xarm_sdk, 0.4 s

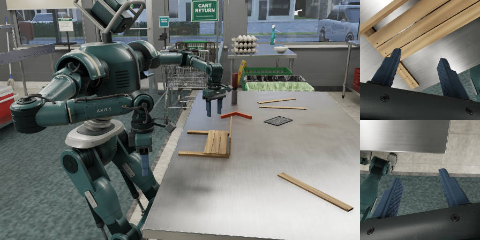R 372 -334 173, 0 1 -100, 50 -87 0, 56. L 375 335 153, 0 0 -100, -50 -86 0, 56. Base. Camera 851 -1131 631, -39 87 -32, 92 40 -2
right.set_servo_cartesian([372.5, -333.9, 172.8, -179.7, -0.2, 30.1])
right.set_gripper_position(432)
left.set_servo_cartesian([375.3, 335.0, 153.0, -179.9, 0.0, -30.2])
left.set_gripper_position(433)
base.move(0.0, 0.0, 0.0)

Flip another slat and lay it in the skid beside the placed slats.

right.set_servo_cartesian([372.7, -335.0, 172.5, -179.7, -0.2, 30.1])
left.set_servo_cartesian([375.4, 334.0, 153.2, -179.9, 0.0, -30.3])
base.move(7.3, -11.6, -7.5)
